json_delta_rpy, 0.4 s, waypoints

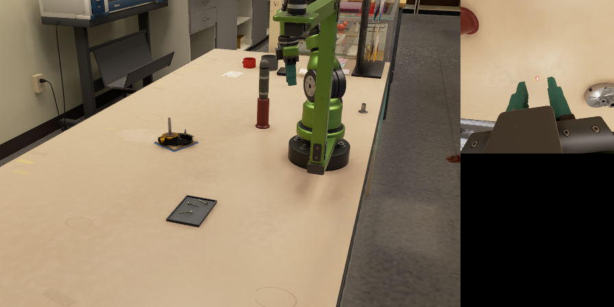R 163 -345 121, -11 -3 -99, 36 -93 -2, 34. Camera -180 1260 576, 30 -86 -41, -94 -33 0

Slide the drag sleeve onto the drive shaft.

{"arm": {"position": {"x": -131.4, "y": -70.6, "z": -21.7}, "rotation": {"roll": -1.5, "pitch": 2.2, "yaw": -6.1}}}
